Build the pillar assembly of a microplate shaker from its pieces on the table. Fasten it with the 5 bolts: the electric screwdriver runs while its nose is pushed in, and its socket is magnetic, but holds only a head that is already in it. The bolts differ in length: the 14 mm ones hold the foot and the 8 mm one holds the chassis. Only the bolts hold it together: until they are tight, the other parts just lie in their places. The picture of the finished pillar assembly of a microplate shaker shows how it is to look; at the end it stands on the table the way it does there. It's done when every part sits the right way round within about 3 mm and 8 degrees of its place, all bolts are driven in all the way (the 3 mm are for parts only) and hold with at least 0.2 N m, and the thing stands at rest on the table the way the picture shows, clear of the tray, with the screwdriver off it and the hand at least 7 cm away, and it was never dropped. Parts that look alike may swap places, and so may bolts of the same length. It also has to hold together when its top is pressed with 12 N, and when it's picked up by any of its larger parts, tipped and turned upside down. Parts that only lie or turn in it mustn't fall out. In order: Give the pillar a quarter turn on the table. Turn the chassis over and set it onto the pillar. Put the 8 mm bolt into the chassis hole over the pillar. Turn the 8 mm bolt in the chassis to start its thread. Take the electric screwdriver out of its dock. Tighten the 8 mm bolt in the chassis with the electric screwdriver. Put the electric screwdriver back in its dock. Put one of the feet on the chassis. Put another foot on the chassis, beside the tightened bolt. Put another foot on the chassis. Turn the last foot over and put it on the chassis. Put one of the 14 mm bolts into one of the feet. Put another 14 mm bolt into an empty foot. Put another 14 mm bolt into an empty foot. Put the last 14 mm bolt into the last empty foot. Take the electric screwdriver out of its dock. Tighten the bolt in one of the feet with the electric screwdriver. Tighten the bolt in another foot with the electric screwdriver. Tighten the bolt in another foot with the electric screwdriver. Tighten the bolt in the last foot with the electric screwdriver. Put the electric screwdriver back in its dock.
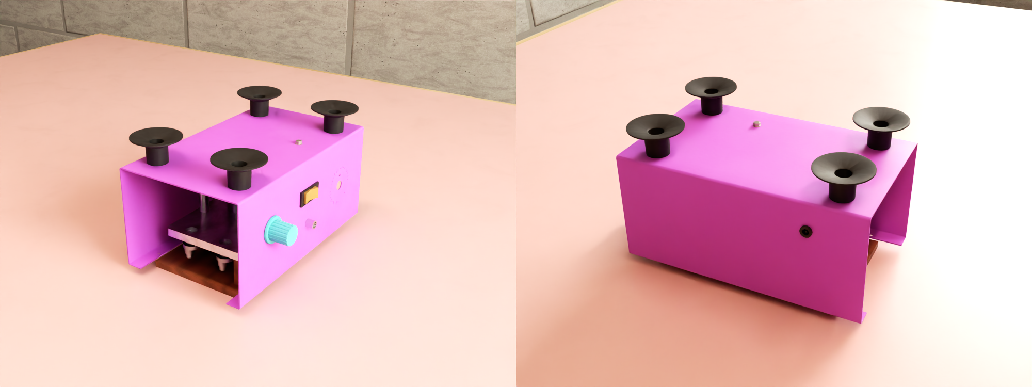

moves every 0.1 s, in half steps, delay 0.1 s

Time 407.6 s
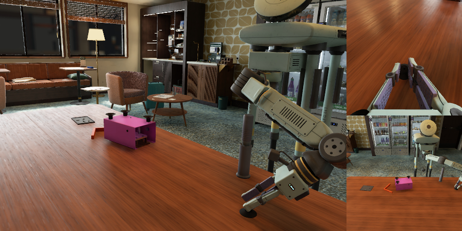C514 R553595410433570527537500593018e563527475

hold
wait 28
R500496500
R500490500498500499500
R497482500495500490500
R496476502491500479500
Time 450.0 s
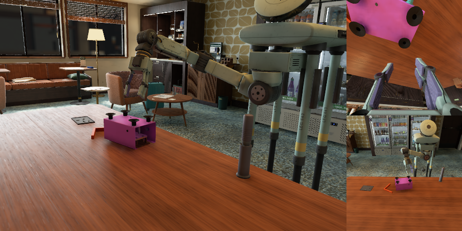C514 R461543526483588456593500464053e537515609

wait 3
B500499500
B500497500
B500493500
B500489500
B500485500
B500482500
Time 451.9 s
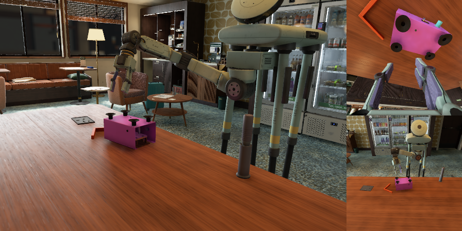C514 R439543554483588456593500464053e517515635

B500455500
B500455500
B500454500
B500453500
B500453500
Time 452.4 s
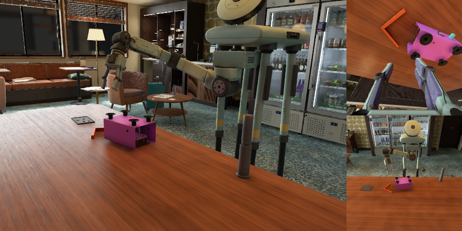C514 R425543572483588456593500464053e502515654

B501453500
B501454500
B500454500
B500455500
B500458500
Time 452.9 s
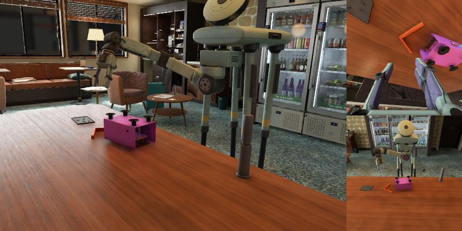C514 R409543591483588456593500464053e487515673

B500460500
B500462500
B500464500
B500467500
B500469500
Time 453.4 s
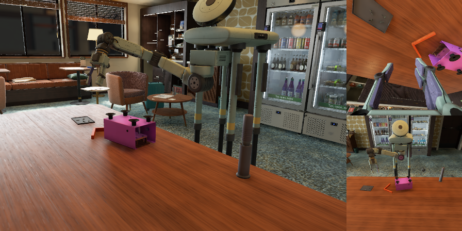C514 R397543607483588456593500464053e474515689

B501472500
B501475500
B500478500
B500481500
B500485500
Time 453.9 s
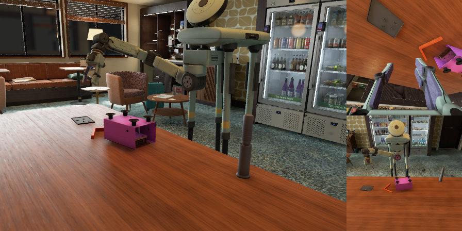C514 R388543617483588456593500464053e465515700

B500489500
B500493500
B500496500
hold
hold
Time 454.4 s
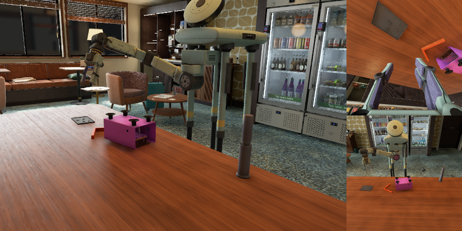C514 R386543621483588456593500464053e462515704

hold
hold
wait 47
R500500500500500500472
R496502505504500498500
R489504509508498497500
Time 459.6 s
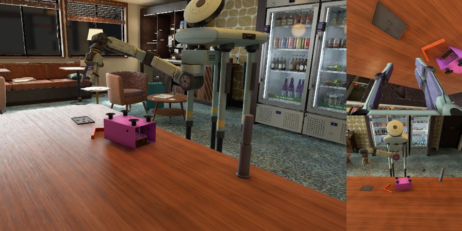C514 R386543621483588456593500464051e462515704

R483516514515496495500
R477536520521494494500
R473560525526494491500
R469578526529494491500
R469592526529492491500
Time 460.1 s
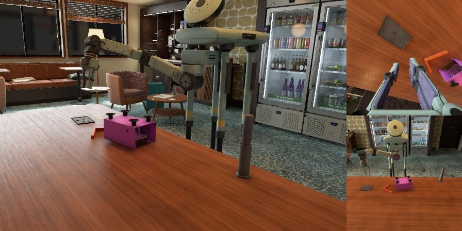C514 R380552626490595471595500468025e457514697

R473598525529492491500
R476598522526494494500
R476600522525496495500
R480592517520496496500
R485582514514496496500
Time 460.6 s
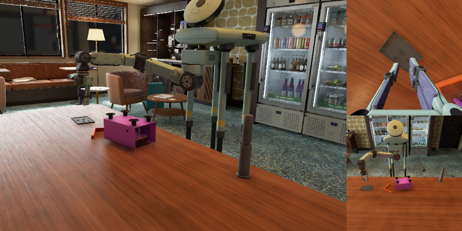C514 R374578632499600494596500474025e449520687

R491562511508498499500
R493546508504500501500
R496526505
hold
hold
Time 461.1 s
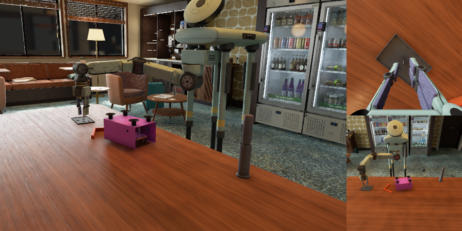C514 R372590634500600500597500475025e446526685

hold
hold
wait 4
R500500500501500498500
hold
hold
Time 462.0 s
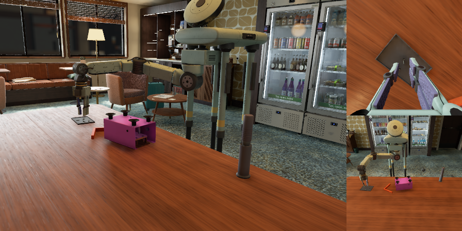C514 R372590634500600500597500475025e446526685

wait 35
R500502500500498500485
R499506502
R499512502500498500500
R499516502502498501500
R499520502
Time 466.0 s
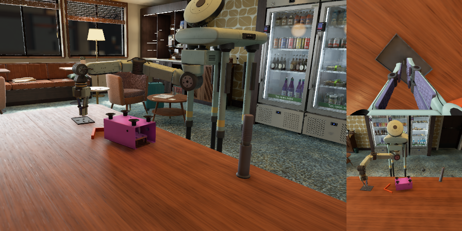C514 R371591634500600500597500476010e446527684

R499522502500498500500
R500522500
R500520500
R500514500
R502510501
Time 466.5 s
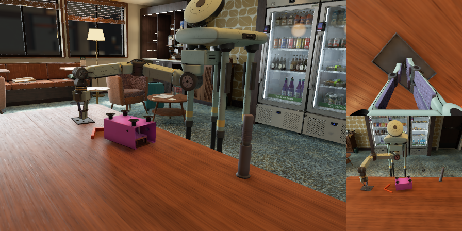C514 R371597634500600501597500477010e446529685

R502506501
R499504502
hold
R500502500
hold
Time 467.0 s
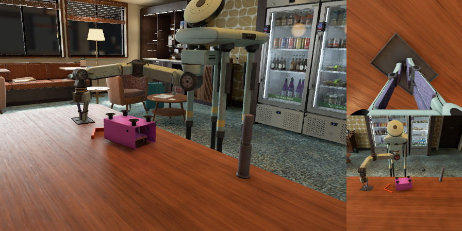C514 R371598635500600501597500477010e446530685

hold
hold
hold
hold
hold
hold
hold
hold
hold
R500502500500500500496
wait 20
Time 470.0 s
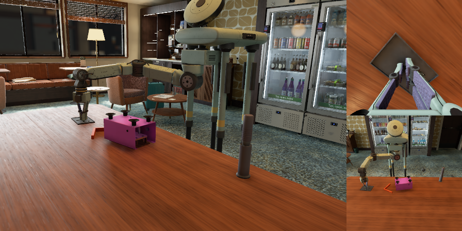C514 R371598635500600500597500477006e446530685

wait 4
R503494497
R508482491500498500500
R517466480500492500500
R530454465500488500500
R540446450500482500500
R549444440500476500500
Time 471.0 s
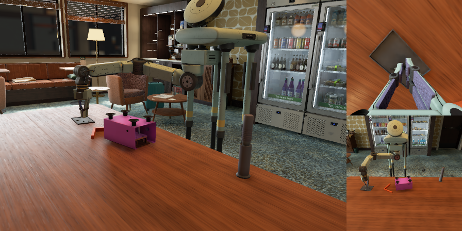C514 R375592631500600500598500482006e447526685

R557448430501470498500e502476489
R562452424501466498500
R567458423500464500500
R568460421498464499500
R569462420498462499500
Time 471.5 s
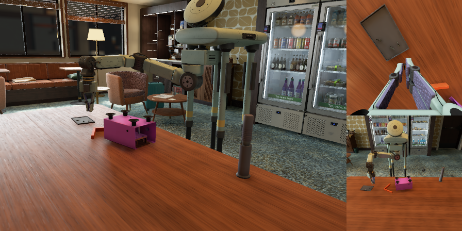C514 R389579613499600501600501508006e447519682

R566466420500462497500
R567470416501462498500
R568474418500464500500
R569476417500462500500
R569478417498462499500
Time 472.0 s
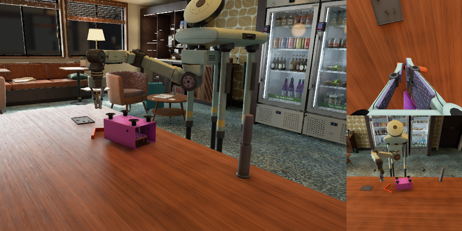C514 R407571591499600501591500541006e446514673

R570482415498460499500
R572486417500462500500e490502441
R571494421500466500500
R561504429498472499500
R548512444498478499500
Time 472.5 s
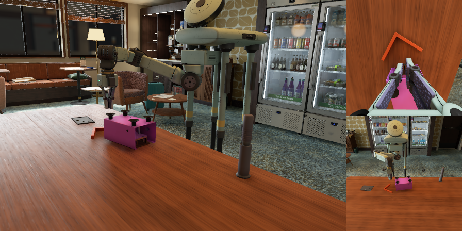C514 R425566570499600501573500569006e443513658

R534516458498484499500
R519514474500492500500
R509508489500496500500
hold
hold
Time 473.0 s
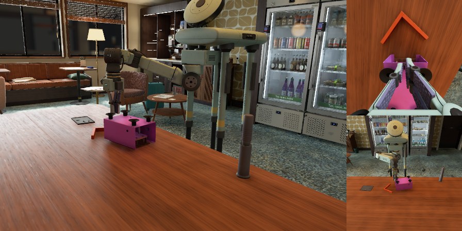C514 R433570560499600501563500577006e442514650

hold
hold
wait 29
R500502500
R500504500500502500500
R500508500
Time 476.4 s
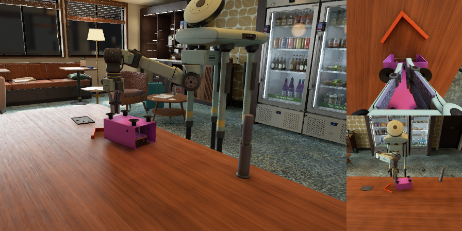C514 R433570560499600500563500578006e442514650

R500508500502502501500
R500510500
R503510500502502501500
R502510501
R500508500
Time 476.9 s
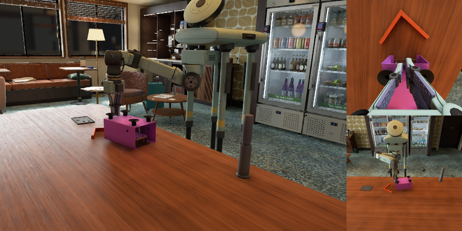C514 R433572560498600501565500576006e442514650

hold
R500502500
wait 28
R501502498
hold
hold
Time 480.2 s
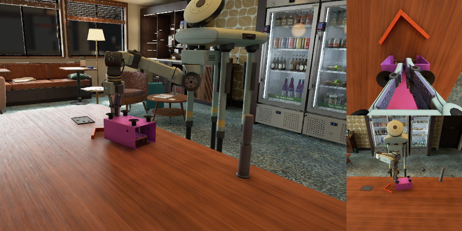C514 R433573560498600501565500576006e442515650

hold
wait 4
R500500500500500500504
hold
hold
R500498500
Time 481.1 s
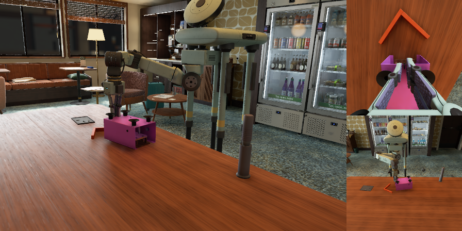C514 R433573560498600501565500576010e442515649

R500494500
R500490500
R500490500
R500490500
R500490500
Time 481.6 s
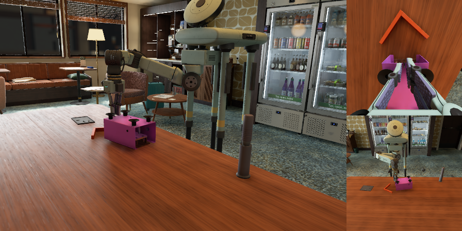C514 R433571560498600501565500576011e442514649

R500490500
R500494500
hold
hold
hold
R500500500
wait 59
R499498502
R492488506
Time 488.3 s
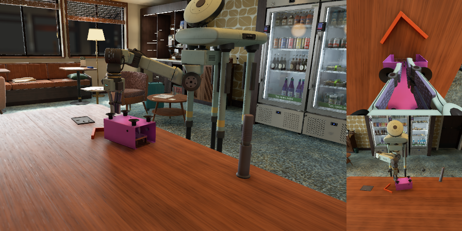C514 R433570560498600501565500576011e443513649

R485478511
R483470514
R484470513
R485470511
R489476509
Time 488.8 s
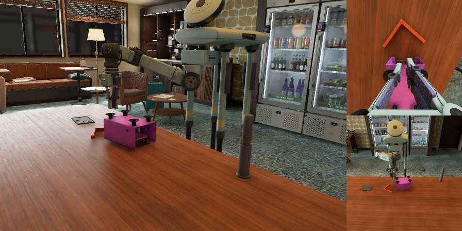C514 R430563563498600501565500576011e443511651

R492484506
hold
R500500500
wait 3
B499499500
B498495500
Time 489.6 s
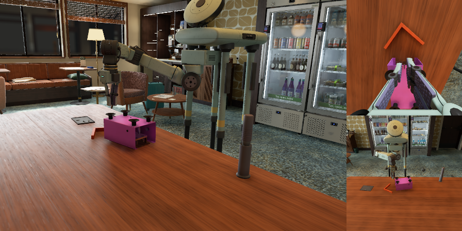C514 R429561564498600501565500576011e444510652

B495488500
B491481500
B488474500
B486469500
B484465500
